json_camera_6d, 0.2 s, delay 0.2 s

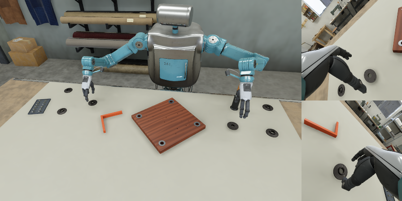R -399 -30 1221, 3 78 63, -21 62 -76, 44, tips 15 8 120, 15 90 125, 6 44 74. L 458 39 958, 3 78 63, 9 -63 77, 96, tips 15 12 123, 21 -106 124, 4 -106 125. Base. Camera 1550, -3 -78 -63
{"right": {"position": [-0.399, -0.030, 1.221], "rotation": [0.977, 0.110, -0.184, -0.213, 0.617, -0.758], "gripper": 0.044, "thumb": [0.015, 0.008, 0.120], "index": [0.015, 0.090, 0.125], "middle": [0.006, 0.044, 0.074]}, "left": {"position": [0.458, 0.039, 0.958], "rotation": [-0.995, -0.038, 0.090, 0.094, -0.630, 0.771], "gripper": 0.096, "thumb": [0.015, 0.012, 0.123], "index": [0.021, -0.106, 0.124], "middle": [0.004, -0.106, 0.125]}, "base": [0.000, 0.000, 0.000]}

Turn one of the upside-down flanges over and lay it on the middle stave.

{"right": {"position": [-0.397, -0.019, 1.230], "rotation": [0.969, -0.175, 0.175, 0.246, 0.606, -0.756], "gripper": 0.025, "thumb": [0.016, 0.018, 0.107], "index": [0.016, 0.072, 0.107], "middle": [0.006, 0.044, 0.074]}, "left": {"position": [0.458, 0.039, 0.958], "rotation": [-0.995, -0.039, 0.088, 0.093, -0.629, 0.771], "gripper": 0.096, "thumb": [0.015, 0.012, 0.123], "index": [0.021, -0.106, 0.124], "middle": [0.004, -0.106, 0.125]}, "base": [0.000, 0.000, 0.000]}
